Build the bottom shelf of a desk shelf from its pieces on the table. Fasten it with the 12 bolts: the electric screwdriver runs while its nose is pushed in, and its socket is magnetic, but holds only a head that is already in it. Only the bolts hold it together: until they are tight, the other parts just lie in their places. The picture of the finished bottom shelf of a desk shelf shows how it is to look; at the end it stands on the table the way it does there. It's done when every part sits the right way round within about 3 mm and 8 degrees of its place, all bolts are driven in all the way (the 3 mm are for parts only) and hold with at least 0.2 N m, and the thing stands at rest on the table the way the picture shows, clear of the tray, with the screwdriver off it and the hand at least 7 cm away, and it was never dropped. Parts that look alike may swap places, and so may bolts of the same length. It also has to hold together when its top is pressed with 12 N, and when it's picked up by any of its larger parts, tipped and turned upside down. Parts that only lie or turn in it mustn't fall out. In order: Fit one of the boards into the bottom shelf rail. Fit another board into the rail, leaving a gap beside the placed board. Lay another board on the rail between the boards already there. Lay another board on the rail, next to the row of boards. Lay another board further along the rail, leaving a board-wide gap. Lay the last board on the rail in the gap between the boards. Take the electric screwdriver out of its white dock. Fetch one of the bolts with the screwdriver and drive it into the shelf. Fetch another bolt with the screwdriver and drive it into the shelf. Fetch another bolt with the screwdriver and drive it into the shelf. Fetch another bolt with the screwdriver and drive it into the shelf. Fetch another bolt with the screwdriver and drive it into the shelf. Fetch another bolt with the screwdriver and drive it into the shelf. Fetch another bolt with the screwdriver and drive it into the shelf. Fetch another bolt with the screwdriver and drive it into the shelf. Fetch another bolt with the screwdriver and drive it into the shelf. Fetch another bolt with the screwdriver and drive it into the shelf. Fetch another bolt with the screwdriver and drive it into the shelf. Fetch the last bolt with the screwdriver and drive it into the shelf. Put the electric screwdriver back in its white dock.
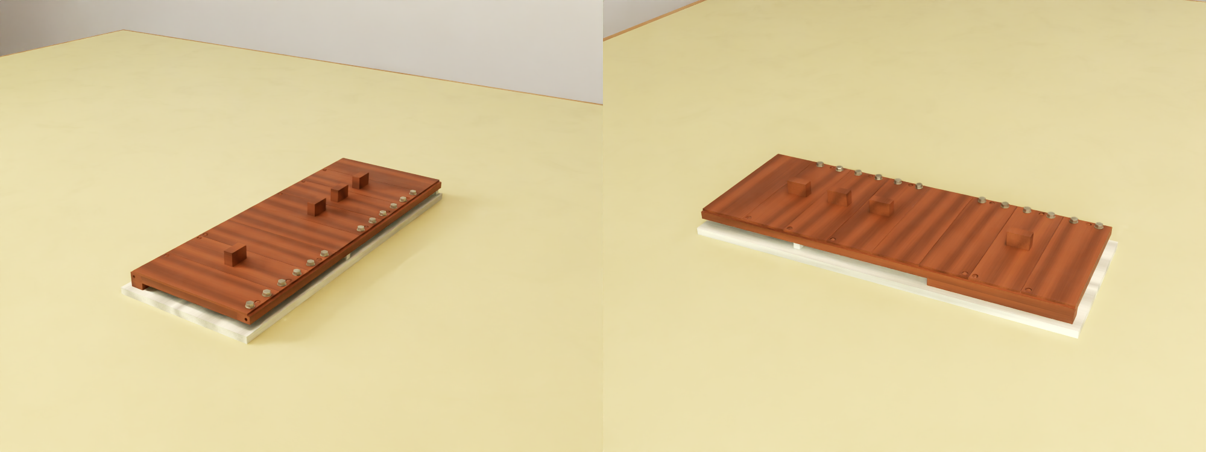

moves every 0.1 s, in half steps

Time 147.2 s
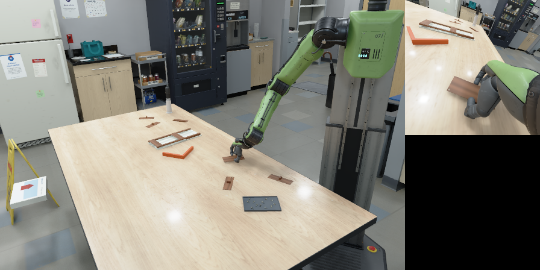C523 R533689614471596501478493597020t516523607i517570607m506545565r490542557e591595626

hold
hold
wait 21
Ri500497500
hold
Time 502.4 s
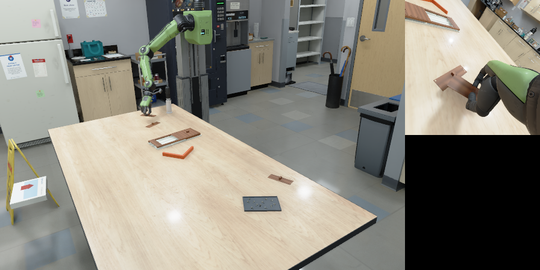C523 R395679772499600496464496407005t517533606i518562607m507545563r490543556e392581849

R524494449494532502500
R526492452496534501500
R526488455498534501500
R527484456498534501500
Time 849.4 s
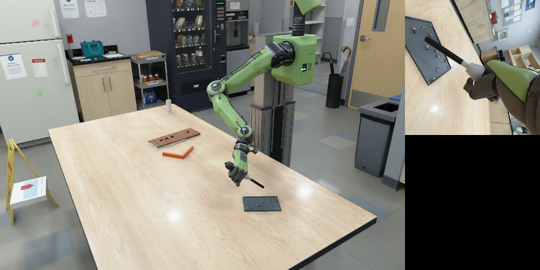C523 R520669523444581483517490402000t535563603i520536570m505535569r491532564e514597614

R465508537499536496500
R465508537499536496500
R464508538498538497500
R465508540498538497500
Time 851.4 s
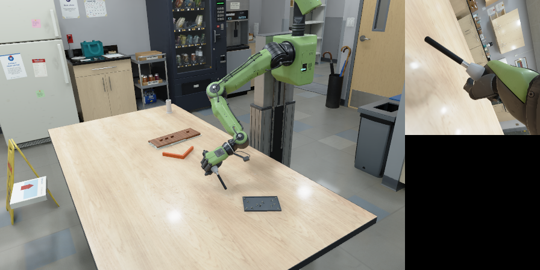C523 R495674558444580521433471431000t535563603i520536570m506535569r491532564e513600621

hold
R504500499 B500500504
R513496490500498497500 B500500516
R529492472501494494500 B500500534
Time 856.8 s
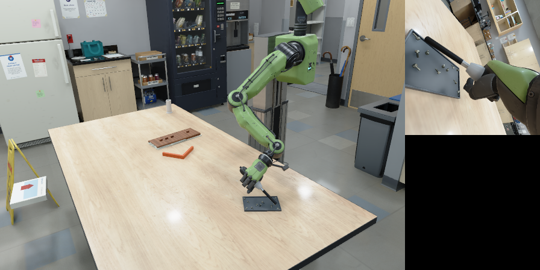C523 R536679527444583506455476414000t535563603i520536570m506535569r491532564e536604595

hold
Rm500510487
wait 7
Rr499512490
hold
Rm499510487
hold
Ri502508487
hold
hold
hold
Rm500510487
hold
hold
hold
hold
hold
hold
Ri501508486m501510487
hold
hold
hold
hold
hold
hold
Rm500510487
hold
Ri501508487
hold
hold
hold
Rm499510487
hold
hold
hold
hold
R499502498500498497500
R496508498
R494510499500498497500m500510486
R497512500502500496500
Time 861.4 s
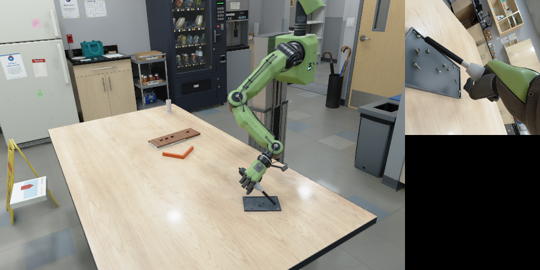C523 R535681527445583506456477413000t535563603i520536570m505535569r491532564e536604595

R497510500
R498510501
R501508502502502499500m501510487
R503508500502502499500
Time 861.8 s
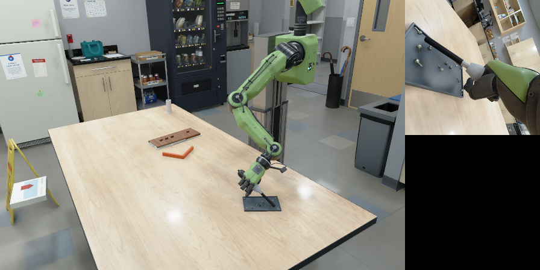C523 R534683527446584507455478413000t535563603i520536570m505535569r491532564e537605596

R504506499
R506504498500500497500
hold
R504500499r499512489
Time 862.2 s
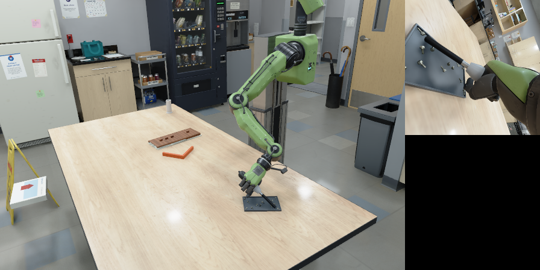C523 R535684527447584508454479414000t535563603i520536570m506535569r491532564e538606596

hold
Rm500510487
R502500499r499512490
hold
R503498500501500502500
R501498502
hold
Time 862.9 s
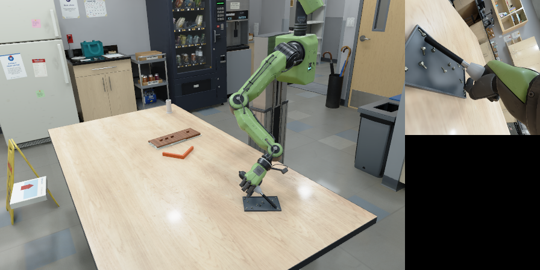C523 R535684527447584508454479414000t535563603i520536570m505535569r491532564e538607596

hold
Rm499510487
hold
hold
hold
hold
Rm500510487
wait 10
Rm501510487r499512491
hold
hold
hold
hold
Rm500510487
hold
Rr498512490
hold
hold
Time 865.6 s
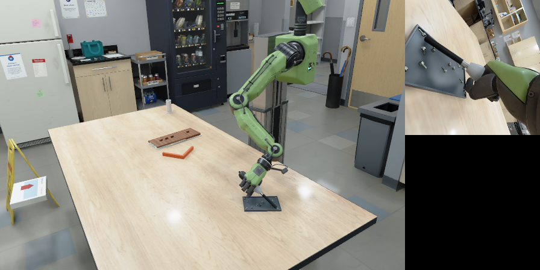C523 R535684527447584508454479414000t535563603i520536570m506535569r491532564e538607596

hold
Rr499512490
hold
hold
Rm499510487
hold
hold
hold
Rm500510487
hold
hold
Ri502508487
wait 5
Ri501508487m501510487r499512489
hold
hold
hold
Rm500510487
hold
hold
hold
hold
Rr499512490
hold
hold
hold
hold
Rm499510487
R500498497
R499494493500494500500
R499492488500490500500m500510487
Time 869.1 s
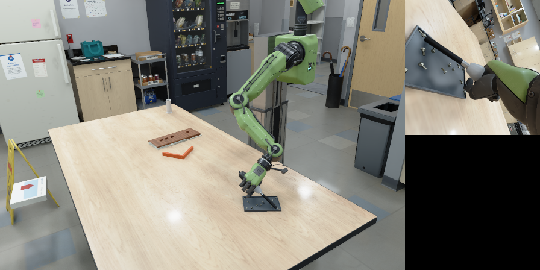C523 R535684526447584508455479413000t535563603i520536570m505535569r491532564e538606596

hold
R503498498
R506498498
R506498498
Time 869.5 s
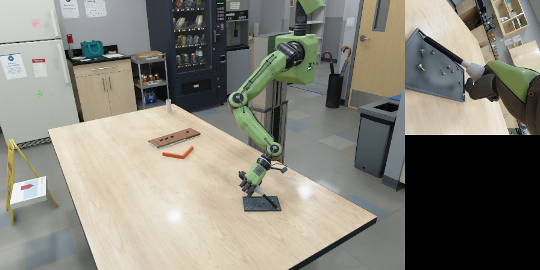C523 R535683524446584506458479411000t535563603i520536570m505535569r491532563e537605595

R506500498
R506500498
R506500498502500499500
R506500498
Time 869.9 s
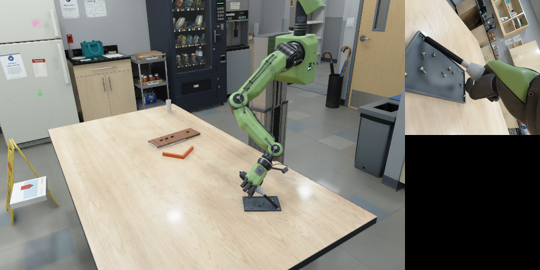C523 R536683524446584506458480411000t535563603i520536570m505535569r491532563e538606595

hold
R503500500
R501502502r499512491
R501504502502502499500
hold
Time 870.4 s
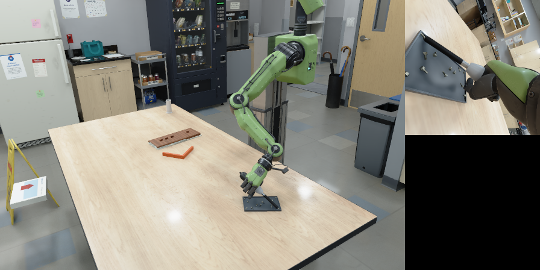C523 R536684524446584507458481411000t535563603i520536570m505535569r491532564e538607595

R502500499m501510487
R502500499
hold
Rr499512490
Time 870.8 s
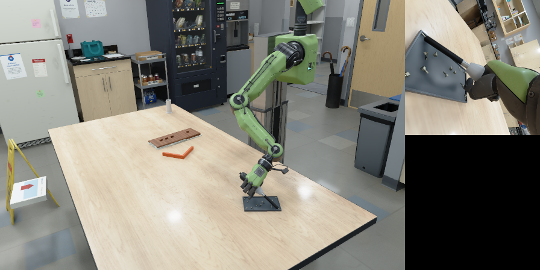C523 R536684524447584507457481412000t535563603i520536570m506535569r491532564e539607595

R503498498m500510487
hold
R504496499
hold
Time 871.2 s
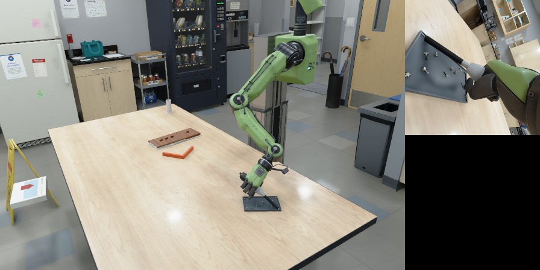C523 R537684524447585507457481412000t535563603i520536570m506535569r491532564e539607595

R503494498
R503494498500500500500
R505494496
R505494496
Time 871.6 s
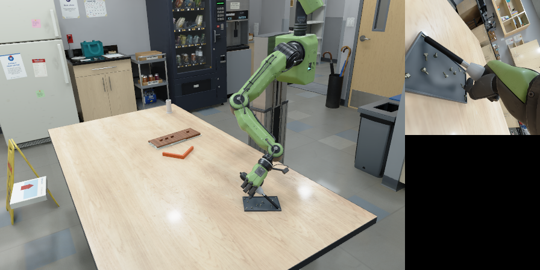C523 R537684524447584507458480412000t535563603i520536570m506535569r491532564e539607595

R504494499
R504494499500500500500
hold
hold
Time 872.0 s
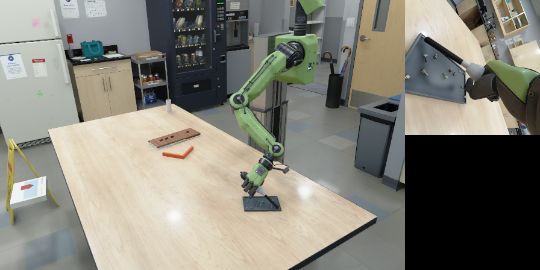C523 R537683524446584507458480411000t535563603i520536570m506535569r491532564e538606595

hold
hold
hold
R500500500
R498498501499500498500m499510487
